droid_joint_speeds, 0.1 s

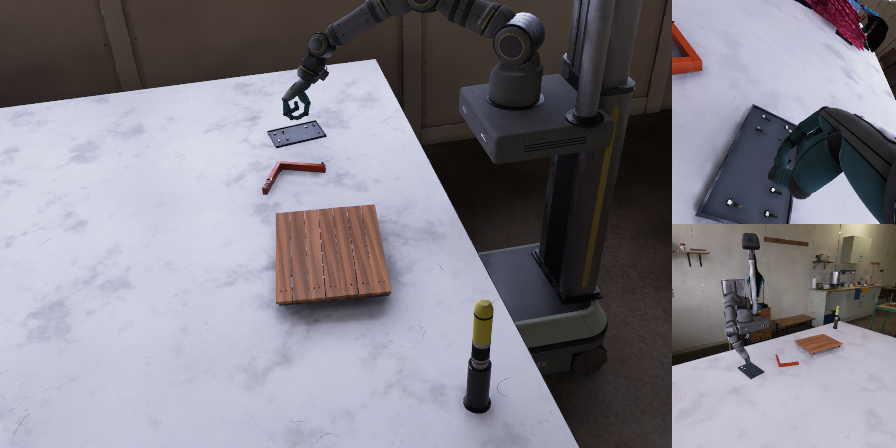R joints 42 65 24 62 5 33 -29, 605 -208 803, -10 23 -97, 99 -9 -12, 0, tips 15 33 90, 16 43 91, 5 37 53. Torso joints 532. Base. Camera 757 1648 1802, -10 -80 -59, -98 17 -6

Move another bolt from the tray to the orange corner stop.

[-0.23, -0.49, -0.07, 0.86, 0.19, -0.61, 0.56, 1.00, 0.000, 0.000, 0.000, 0.000, 0.000, 0.000, 0.000, 0.000, 0.000, 0.000, 0.000, 0.000, 0.00]
